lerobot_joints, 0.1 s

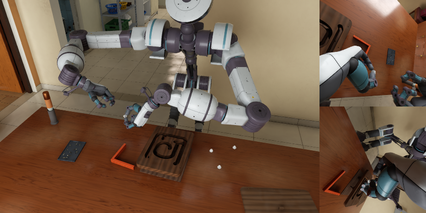R joints 87 85 -60 113 -39 78 10, 552 -321 228, 43 76 -49, -90 32 -29, 15, tips 24 33 133, 26 83 135, 9 54 92. L joints 94 26 -74 120 -118 63 -44, 559 -230 183, -30 -88 -36, -66 -8 74, 3, tips 25 -41 133, 27 -72 136, 9 -55 81. Torso joints 392. Base. Camera 1539 244 971, -79 -23 -56, -27 96 -2
{"right_j1.pos": 86.7, "right_j2.pos": 84.9, "right_j3.pos": -59.7, "right_j4.pos": 113.0, "right_j5.pos": -38.9, "right_j6.pos": 77.8, "right_j7.pos": 10.4, "right_grip.pos": 13, "right_thumb_x.pos": 24.3, "right_thumb_y.pos": 33.3, "right_thumb_z.pos": 133.2, "right_index_x.pos": 25.7, "right_index_y.pos": 83.3, "right_index_z.pos": 135.0, "right_middle_x.pos": 8.7, "right_middle_y.pos": 54.1, "right_middle_z.pos": 92.4, "left_j1.pos": 93.6, "left_j2.pos": 26.5, "left_j3.pos": -73.9, "left_j4.pos": 119.7, "left_j5.pos": -117.9, "left_j6.pos": 62.7, "left_j7.pos": -44.3, "left_grip.pos": 2, "left_thumb_x.pos": 24.8, "left_thumb_y.pos": -40.6, "left_thumb_z.pos": 133.0, "left_index_x.pos": 27.2, "left_index_y.pos": -72.0, "left_index_z.pos": 135.5, "left_middle_x.pos": 8.6, "left_middle_y.pos": -55.2, "left_middle_z.pos": 80.9, "t1.pos": 391.7, "forward.pos": 0.0, "left.pos": 0.0, "turn_left.pos": 0.0}

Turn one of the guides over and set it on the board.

{"right_j1.pos": 88.0, "right_j2.pos": 84.8, "right_j3.pos": -59.2, "right_j4.pos": 113.5, "right_j5.pos": -40.3, "right_j6.pos": 78.2, "right_j7.pos": 21.7, "right_grip.pos": 13, "right_thumb_x.pos": 24.3, "right_thumb_y.pos": 32.8, "right_thumb_z.pos": 133.2, "right_index_x.pos": 25.7, "right_index_y.pos": 83.4, "right_index_z.pos": 135.0, "right_middle_x.pos": 8.7, "right_middle_y.pos": 53.9, "right_middle_z.pos": 92.1, "left_j1.pos": 95.8, "left_j2.pos": 25.5, "left_j3.pos": -74.8, "left_j4.pos": 119.2, "left_j5.pos": -116.8, "left_j6.pos": 66.5, "left_j7.pos": -44.2, "left_grip.pos": 0, "left_thumb_x.pos": 25.3, "left_thumb_y.pos": -44.1, "left_thumb_z.pos": 131.6, "left_index_x.pos": 27.8, "left_index_y.pos": -68.4, "left_index_z.pos": 133.4, "left_middle_x.pos": 8.6, "left_middle_y.pos": -55.3, "left_middle_z.pos": 80.9, "t1.pos": 391.7, "forward.pos": -0.1, "left.pos": 0.0, "turn_left.pos": 0.0}
